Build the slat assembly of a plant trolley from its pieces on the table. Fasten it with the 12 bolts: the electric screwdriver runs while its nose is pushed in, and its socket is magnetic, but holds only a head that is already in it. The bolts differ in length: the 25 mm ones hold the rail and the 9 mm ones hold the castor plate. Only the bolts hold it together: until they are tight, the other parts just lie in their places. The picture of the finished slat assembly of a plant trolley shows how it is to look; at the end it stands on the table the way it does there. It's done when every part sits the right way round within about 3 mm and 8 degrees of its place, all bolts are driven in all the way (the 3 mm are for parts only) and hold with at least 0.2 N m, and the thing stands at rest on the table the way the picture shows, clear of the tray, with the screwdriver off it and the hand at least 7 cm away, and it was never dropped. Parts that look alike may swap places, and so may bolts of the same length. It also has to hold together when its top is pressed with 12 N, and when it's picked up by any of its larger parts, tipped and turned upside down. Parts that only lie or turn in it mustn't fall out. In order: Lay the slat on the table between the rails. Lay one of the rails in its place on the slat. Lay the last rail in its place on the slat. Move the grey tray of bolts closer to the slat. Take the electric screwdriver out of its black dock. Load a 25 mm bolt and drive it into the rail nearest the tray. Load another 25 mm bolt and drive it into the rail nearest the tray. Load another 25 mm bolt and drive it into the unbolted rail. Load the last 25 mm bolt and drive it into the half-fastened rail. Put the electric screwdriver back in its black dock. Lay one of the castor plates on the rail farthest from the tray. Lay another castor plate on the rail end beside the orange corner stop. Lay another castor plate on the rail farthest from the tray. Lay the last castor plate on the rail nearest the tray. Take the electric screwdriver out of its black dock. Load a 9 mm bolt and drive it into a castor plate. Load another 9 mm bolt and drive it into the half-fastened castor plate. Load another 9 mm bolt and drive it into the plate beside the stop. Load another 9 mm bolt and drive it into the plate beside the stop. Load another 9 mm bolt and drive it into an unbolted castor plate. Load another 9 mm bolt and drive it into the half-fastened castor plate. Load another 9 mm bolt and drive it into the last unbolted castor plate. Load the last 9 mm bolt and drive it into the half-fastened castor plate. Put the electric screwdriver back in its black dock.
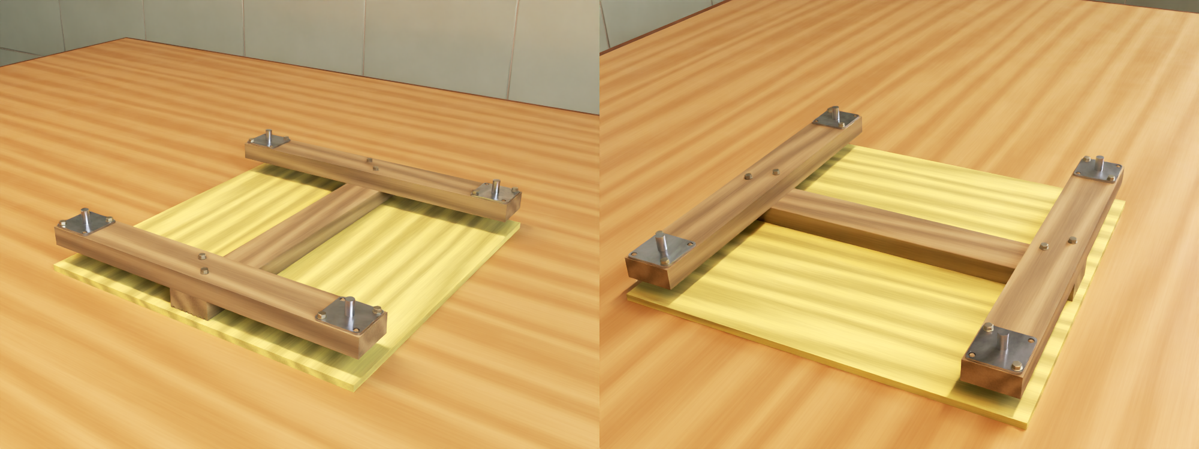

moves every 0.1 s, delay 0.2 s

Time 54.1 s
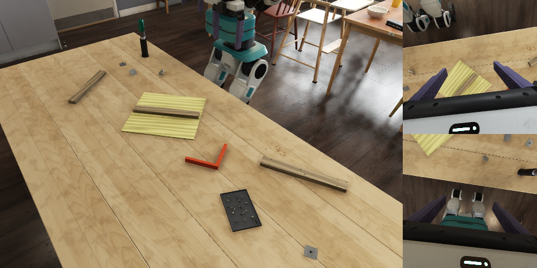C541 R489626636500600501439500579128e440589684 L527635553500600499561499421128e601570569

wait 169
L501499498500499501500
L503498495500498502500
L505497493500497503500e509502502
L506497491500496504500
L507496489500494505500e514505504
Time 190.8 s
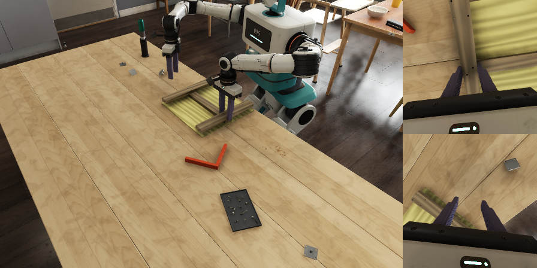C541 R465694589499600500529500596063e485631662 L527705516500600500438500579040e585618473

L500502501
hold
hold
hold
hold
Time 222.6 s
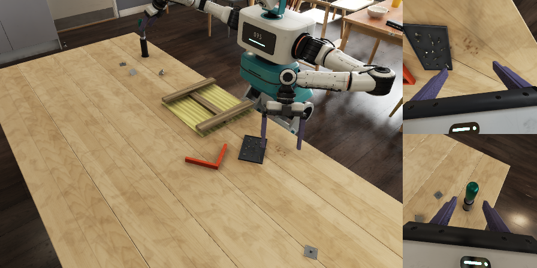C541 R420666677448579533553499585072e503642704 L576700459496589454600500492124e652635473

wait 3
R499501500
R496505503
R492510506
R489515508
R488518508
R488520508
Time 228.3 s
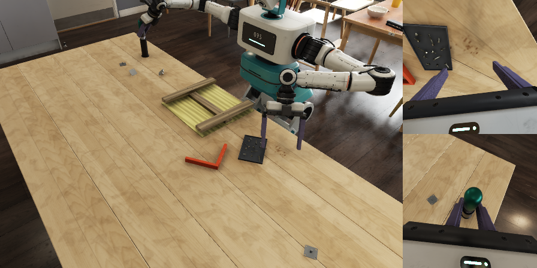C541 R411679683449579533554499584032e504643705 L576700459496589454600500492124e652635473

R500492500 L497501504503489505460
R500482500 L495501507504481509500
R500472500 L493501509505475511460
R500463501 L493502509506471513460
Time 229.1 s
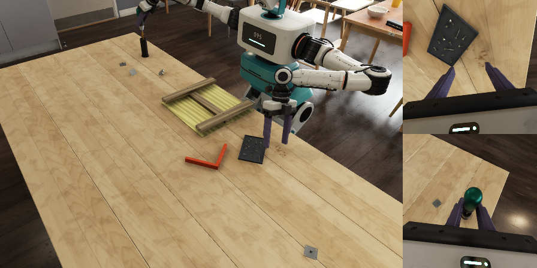C541 R411658683449579533553500585032e499640701 L571701465497594465579523556067e646633471

R500472499 L493501511506466511462
R500475500 L493502511506466510500
R499479500 L493502510506466510500
R500485500 L493502511506466509500
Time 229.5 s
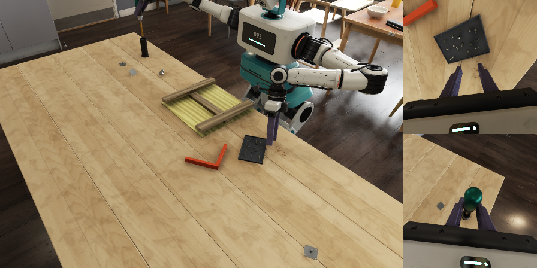C541 R411647683449579533553499585032e495637698 L568701469498596472542527587041e643632470

R501490499 L493502512507465508500e491496498
L492503512506465507500
L492503511506465506500
R500500500 L492502511506464506500
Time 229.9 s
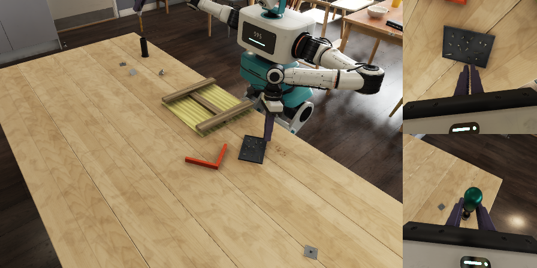C541 R411641683449579533553499585032e493635695 L565702475498598481481518596006e638631469

L492501511505464505500
L492502511506465504500e491496499
L492503511506465504500
L493503511505464503500
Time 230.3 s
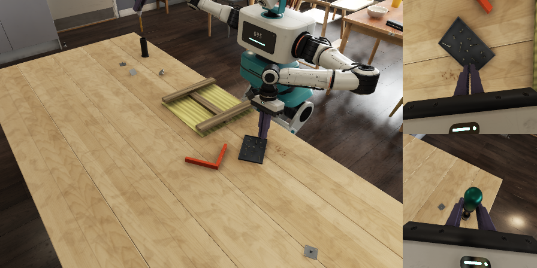C541 R411641683449579533553499585032e493635695 L561703480499599490432507573006e634630468

L494504510505466502500
L494506508505471501500
L496507506504477500500
L498506504502485500500
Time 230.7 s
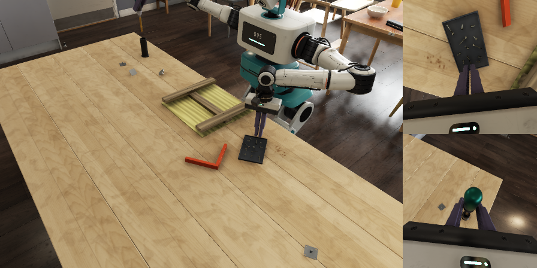C541 R411641683449579533553499585032e493635695 L558705484499600497405500531006e631631468

L499504501501492501500
hold
hold
L500500500
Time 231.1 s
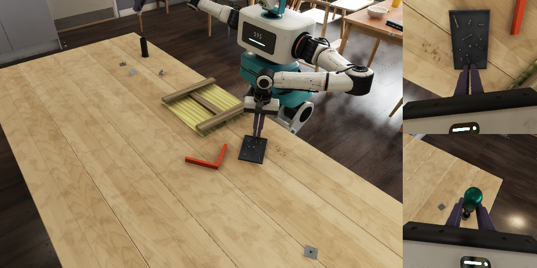C541 R411641683449579533553499585032e493635695 L558707485499600499401499516006e631631468

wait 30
L500502497
L501504493
L502506493
L501506495
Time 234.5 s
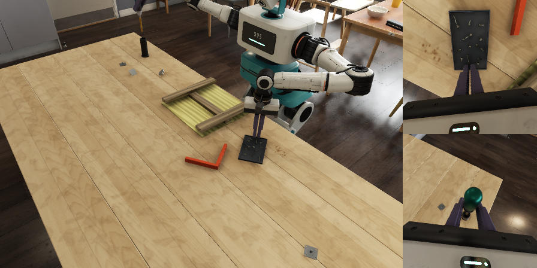C541 R411641683449579533553499585032e493635695 L558707485499600499401499516006e631632468

L500505497e499498500
L499504498
L498502498500500500500
L499501497
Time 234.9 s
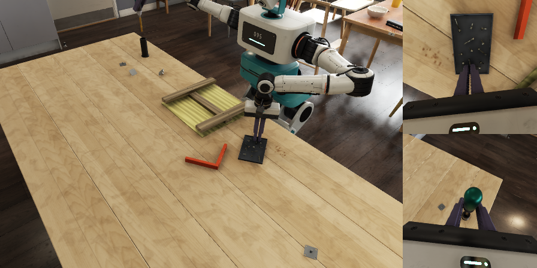C541 R411641683449579533553499585032e493635695 L558710482499600500401499516006e631632468

L499500496
L498500495
L498500494
L498500494
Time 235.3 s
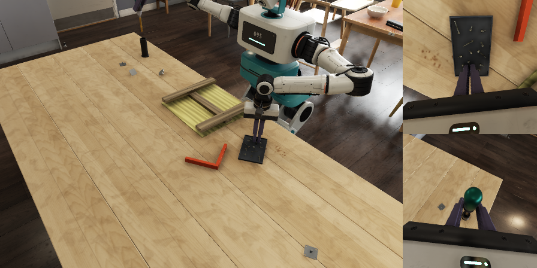C541 R411642683449579533553499585032e493635695 L557710481499600500401499516006e630632467

L499501495
L499501497
hold
hold
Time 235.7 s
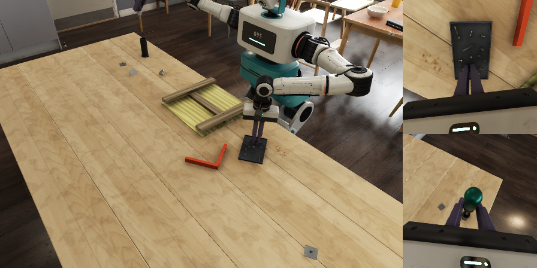C541 R411641683449579533553499585032e493635695 L557711478499600500401499516006e630632467

L500500500500500500494
hold
hold
hold
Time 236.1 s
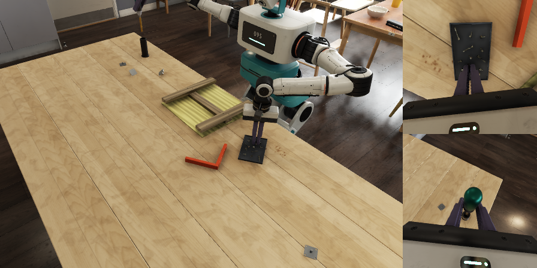C541 R411641683449579533553499585032e493635695 L556711478499600500401499516006e630632467

hold
hold
hold
hold
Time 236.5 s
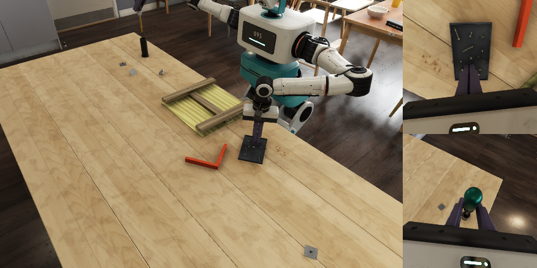C541 R411641683449579533553499585032e493635695 L556711478499600500401499516002e630632467

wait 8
R502499497498502500500 L500498500
R504499492497504500500 L499495500501502501500
R508500483494507501500 L496492503503508504500
R511501475490510501500 L494490506506513507500
R512501473489511500500e495492493 L493491507507514508500
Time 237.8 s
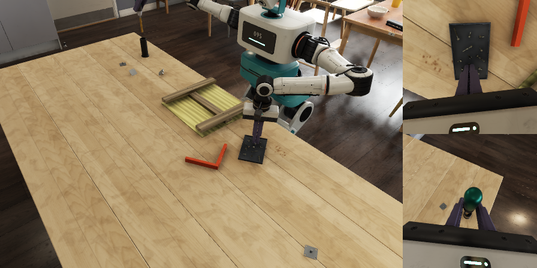C541 R412642680450580532557503582032e493634695 L556709478498600501402498519002e630632467

R512500474490510499500e498486495 L493493507506514508500
R512500474491510499500e500484496 L494494507506514508500
R514501472490512500500e500484495 L493493508506516510500
R517501461487517499500e497481491 L489493511507521514500e513505503
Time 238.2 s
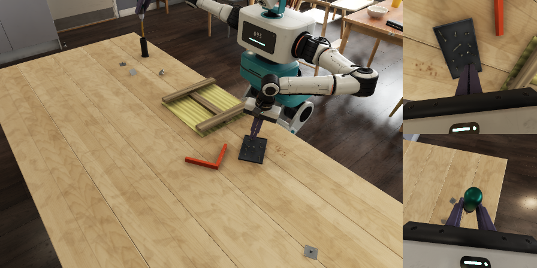C541 R417642668455585527570515570032e491631693 L553705482488599512409484539002e635633468

R521501451484520498500 L486492514508525518500
R522501447483522498500e493479483 L485492514508526521500
R523501448484523497500 L485492514506525522500
R524500450484523497500e495480482 L485492514505524524500
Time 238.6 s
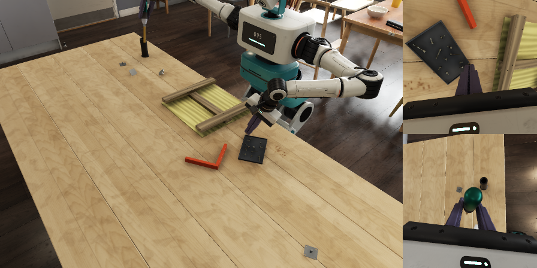C541 R426644647464591520588526540032e488621686 L547702488471590532439456566002e642637469

R524502451485523496500e497479483 L485493514504523525500
R524500451486523495500e498477481 L484492513502522527500
R524499450486524495500 L484492512501521528500
R524499449487525494500 L485492513500520529500
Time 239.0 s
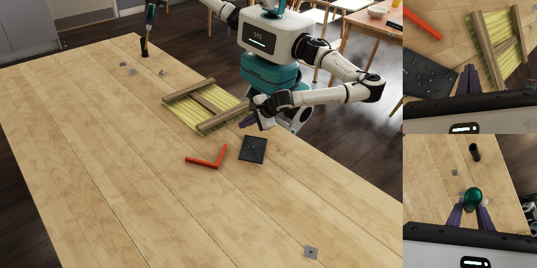C541 R436644625475596510597525500032e487611678 L540698494454573551485438577002e645641470

R525500449488524493500e495486476 L485491513499518530500
R525500449488524493500 L486491513498516531500
R526499450489525493500 L487492513498514532500
R529500451490525492500 L486492512497512532500
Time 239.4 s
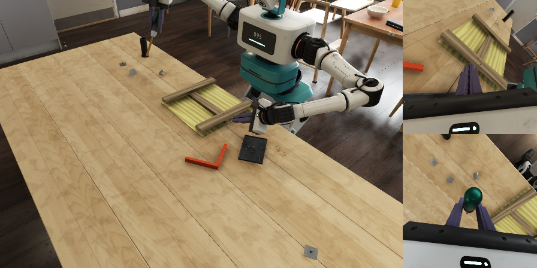C541 R446644606485599502592515465032e485606670 L534695499444553564529441575002e645644470

R531501452491524491500e500490478 L486492512496510533500
R532499454491524490500 L487492512496508533500
R532497455492525489500 L488494512496506532500e489518500
R533498455493525489500 L489496513496504527500
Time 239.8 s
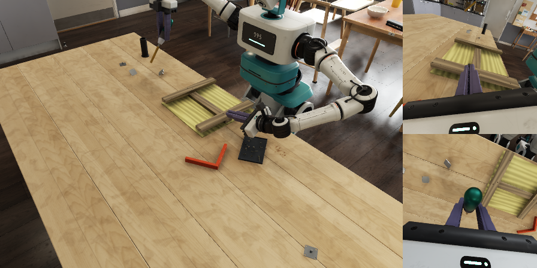C541 R459645585496600492573498432032e484601659 L528691505436526573565468569002e642651470

R534500455494525489500 L491497511497502521500
R535501455494524488500 L494499508498501513500
R537500456495524487500 L496500504499500506500
R539499458496524486500
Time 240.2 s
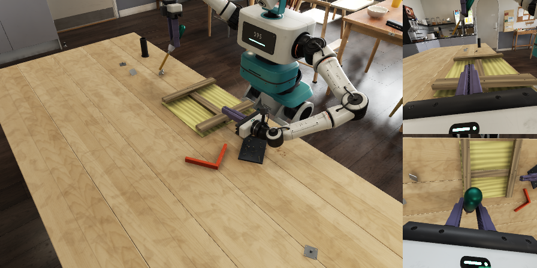C541 R474645565507598482540481410032e484597649 L524690510434505575575497566002e638659470

R541497458497524486500 L500500501
R542497458498524485500
R542498458498523485500
R540498459499523484500
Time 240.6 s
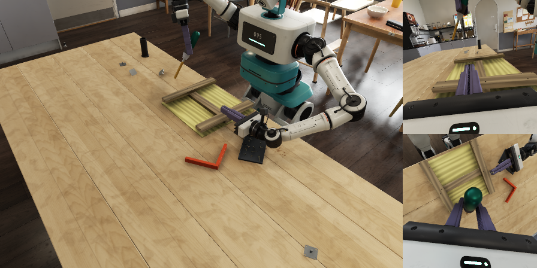C541 R493645544520594472494473404032e485594636 L523690511434503575575500566002e637660471

R539498460499523483500
R538500460500522483500e509497478
R537502461501521483500
R535503461501520483500
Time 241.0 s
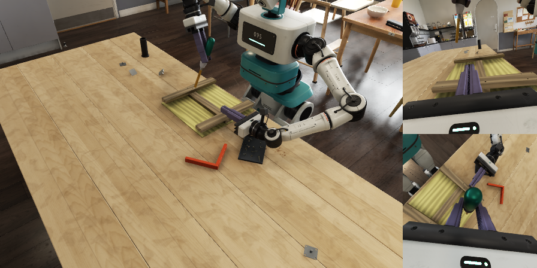C541 R509645528530588464460478411032e487593628 L523690511434503575575500566002e637660471

R531506465502518484500
R522509473502514487500
R514510481501510491500
R507508490500506495500
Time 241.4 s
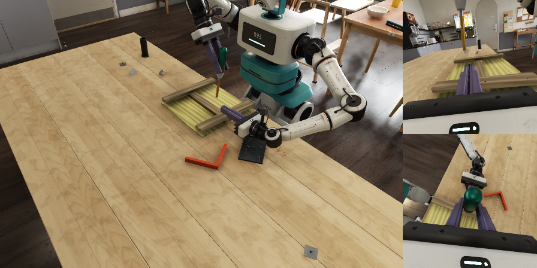C541 R523648512539582458433494426032e491593617 L523690511434503575575500566002e637661471

R502506497499503498500
R500502499
hold
hold
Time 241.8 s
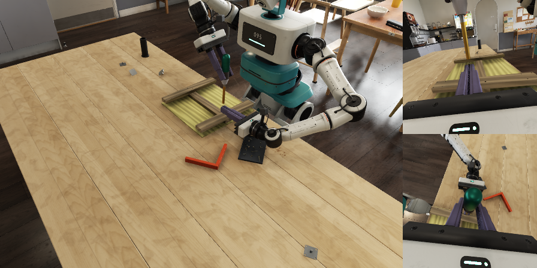C541 R526651508541579455427499432032e491595613 L523690511434503575575500566002e637661471

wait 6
R500501501
R500504501
R499506501
R498506501
